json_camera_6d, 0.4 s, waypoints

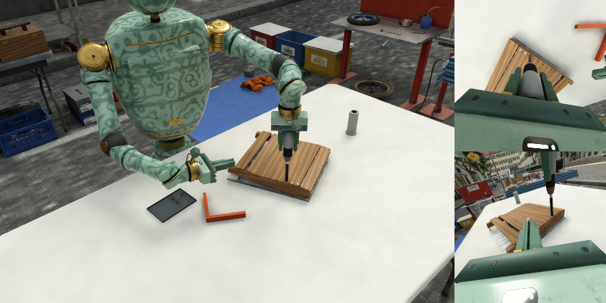R 12 38 1266, 92 -18 36, 40 50 -77, 2. L 197 -16 1221, 6 82 57, -99 -2 13, 36. Base. Camera 893, -6 -82 -57
{"right": {"position": [0.012, 0.038, 1.266], "rotation": [0.043, -0.846, -0.532, 0.397, 0.503, -0.768], "gripper": 0.002}, "left": {"position": [0.197, -0.016, 1.221], "rotation": [-0.114, 0.570, -0.813, -0.992, -0.019, 0.126], "gripper": 0.036}, "base": [0.000, 0.000, 0.000]}

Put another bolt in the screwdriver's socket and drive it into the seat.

{"right": {"position": [0.011, 0.038, 1.266], "rotation": [0.043, -0.846, -0.532, 0.397, 0.503, -0.768], "gripper": 0.000}, "left": {"position": [0.198, -0.019, 1.220], "rotation": [-0.114, 0.572, -0.812, -0.992, -0.018, 0.127], "gripper": 0.026}, "base": [0.000, 0.000, 0.000]}
